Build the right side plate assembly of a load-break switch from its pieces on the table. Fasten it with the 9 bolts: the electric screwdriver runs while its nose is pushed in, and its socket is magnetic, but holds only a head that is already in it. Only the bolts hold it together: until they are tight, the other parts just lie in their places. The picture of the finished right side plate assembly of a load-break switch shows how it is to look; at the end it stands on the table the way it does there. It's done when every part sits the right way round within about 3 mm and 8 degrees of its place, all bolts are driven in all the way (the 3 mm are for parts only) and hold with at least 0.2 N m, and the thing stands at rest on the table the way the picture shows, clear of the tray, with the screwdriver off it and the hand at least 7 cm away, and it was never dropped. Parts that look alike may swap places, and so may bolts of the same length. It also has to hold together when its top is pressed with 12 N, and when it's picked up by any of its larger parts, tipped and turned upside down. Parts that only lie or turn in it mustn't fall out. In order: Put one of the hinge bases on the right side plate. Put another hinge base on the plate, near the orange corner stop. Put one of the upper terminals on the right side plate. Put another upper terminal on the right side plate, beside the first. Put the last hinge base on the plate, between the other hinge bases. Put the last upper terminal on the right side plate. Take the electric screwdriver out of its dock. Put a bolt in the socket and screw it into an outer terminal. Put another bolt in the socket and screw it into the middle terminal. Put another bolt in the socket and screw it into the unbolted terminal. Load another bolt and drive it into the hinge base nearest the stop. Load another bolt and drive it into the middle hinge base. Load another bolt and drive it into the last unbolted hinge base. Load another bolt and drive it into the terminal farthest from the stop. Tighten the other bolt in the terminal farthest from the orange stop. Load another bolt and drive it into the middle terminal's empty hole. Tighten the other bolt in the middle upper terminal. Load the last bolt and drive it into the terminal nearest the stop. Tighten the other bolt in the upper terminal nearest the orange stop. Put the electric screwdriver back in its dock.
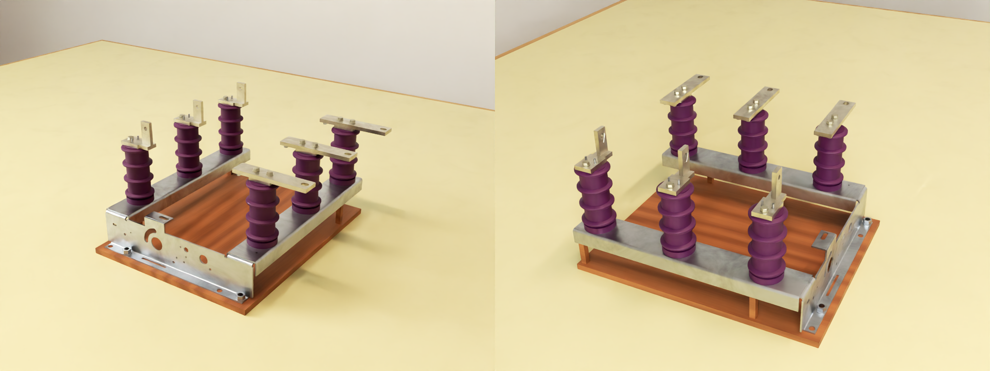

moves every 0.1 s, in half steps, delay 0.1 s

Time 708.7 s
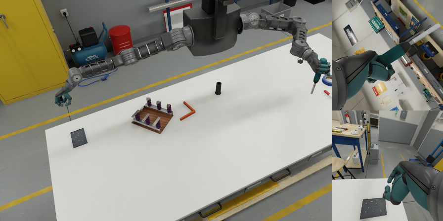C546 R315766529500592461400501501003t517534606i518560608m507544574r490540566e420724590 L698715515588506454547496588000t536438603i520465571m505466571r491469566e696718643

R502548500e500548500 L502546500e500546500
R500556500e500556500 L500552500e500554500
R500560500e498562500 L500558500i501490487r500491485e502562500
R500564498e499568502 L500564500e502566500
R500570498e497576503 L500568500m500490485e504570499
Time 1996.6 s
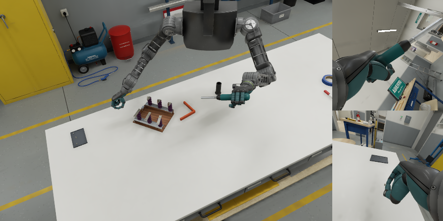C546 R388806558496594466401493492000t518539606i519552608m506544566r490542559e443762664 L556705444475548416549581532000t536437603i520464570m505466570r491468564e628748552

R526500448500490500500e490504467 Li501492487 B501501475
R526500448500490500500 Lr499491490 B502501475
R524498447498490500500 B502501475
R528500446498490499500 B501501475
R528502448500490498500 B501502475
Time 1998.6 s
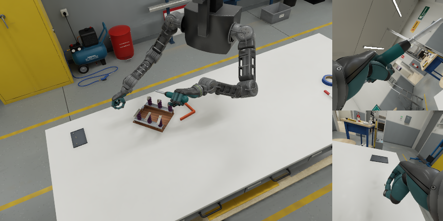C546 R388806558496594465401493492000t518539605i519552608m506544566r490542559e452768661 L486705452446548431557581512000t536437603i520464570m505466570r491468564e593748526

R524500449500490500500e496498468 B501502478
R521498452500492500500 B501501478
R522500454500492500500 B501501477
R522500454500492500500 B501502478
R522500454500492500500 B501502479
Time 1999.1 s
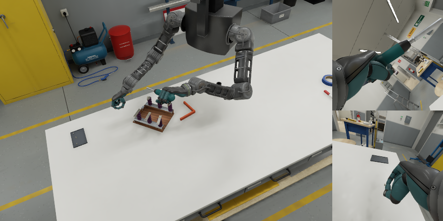C546 R388806558496594465401493492000t518539605i519552608m506544566r490542559e454768659 L471705457440548436558581506000t536437603i520464570m505466570r491468564e584748522

R522500454500490500500 B501501479
R518498456500492500500 B501501479
R517500459500492500500 B500501480
R521500458500492500500 B500501481
R521500460500492500500 B501501481
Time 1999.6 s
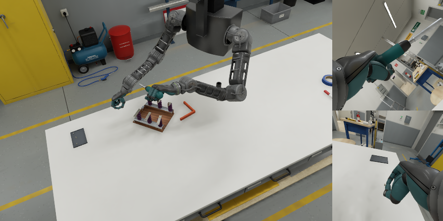C546 R388806558496594465401493492000t518539605i519552608m506544566r490542559e457768658 L458705464435548441558581502000t536437603i520464570m505466570r491468564e576748519

R515498459498492500500e497494478 B501502482
R515498461498494500500 Li501491487 B500502482
R518500465500494500500 B500501483
R518502465500494500500 Lm501489488 B501501484
R512498466500494500500 B501501485
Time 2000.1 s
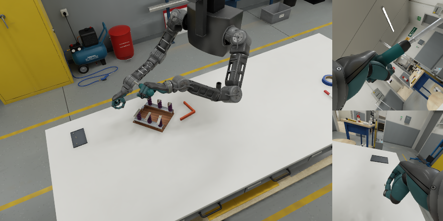C546 R389806558496594465401493492000t518539605i519552608m506544566r490542559e460767657 L447705470431548446558581498000t536437603i520464570m505466570r491468564e569748517

R512498466500494500500 B500501485
R515502469500494500500 B500501485
R514502472500494500500 B501501486
R509496471500494500500 Lm500489489 B500501487
R509498471500496500500 B500501488
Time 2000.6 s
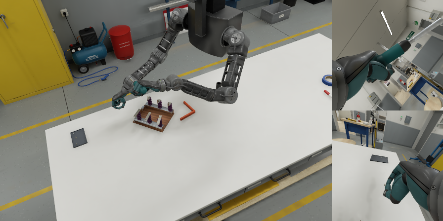C546 R388806558496594465401492492000t518539605i519552608m506544566r490542559e462766656 L439705476428548450558581495000t536437603i520464570m506466570r491468564e562748515

R515502476500496500500 B501500489
R510500475500496500500 B500500489
R505498478500496500500 Lm499489489 B500501490
R510500481500496500500 B500501491
R507498480500496500500 B500501492
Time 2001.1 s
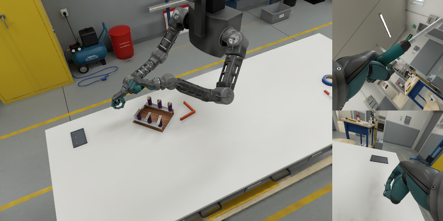C546 R388806558496594465401493492000t518539605i519552608m506544566r490542559e463765654 L432705480426548453558581492000t536437603i520464570m506466570r491468564e557748515

R506500484 B500500492
R505500486500498500500 B500500493
R505500488 B500500494
R505500488500498500500 B500501495
R503500489 B500501496
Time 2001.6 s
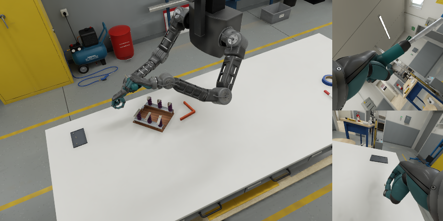C546 R388806558496594465401493492000t518539605i519552608m506544566r490542559e464765654 L428705484425548455557581490000t536437603i520464570m505466570r491468564e554748515

R504500491500498500500 B500500497
Lr500491489 B500500498
R500500498 B500500498
hold
Lm500489489
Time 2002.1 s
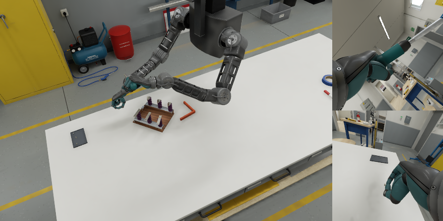C546 R388806558496594465401493492000t518539605i519552608m506544566r490542559e465764654 L427705485424548456557581490000t536437603i520464570m505466570r491468564e553748514

hold
Lr499491489
hold
hold
hold
hold
hold
hold
Lm501488489
hold
hold
hold
hold
Lm500489489
hold
hold
Lm499489489
hold
hold
hold
Li502492487
hold
hold
hold
hold
Lm500489488
hold
hold
Lr499491490
hold
hold
hold
hold
hold
Li501491487
Lm500488489
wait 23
L498496500501502498500
R500498500498498499500e490496509 L495492503505504495500
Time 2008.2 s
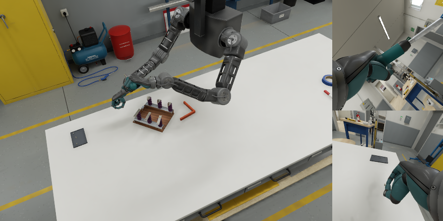C546 R388806558496594465401493492000t518539605i519552608m506544566r490542559e465764654 L427705485424548456557581490000t536437603i520464570m505465570r491468564e553748514

R500498500495494495500 L489486507507506488500
R497496503492492492500 L484482512508508484500
R498496500487490491500 L480480517509510477500r500491489
R500494500487488491500 L472480521509510471500m500489488
R499494502487488489500 L469484526507506469500
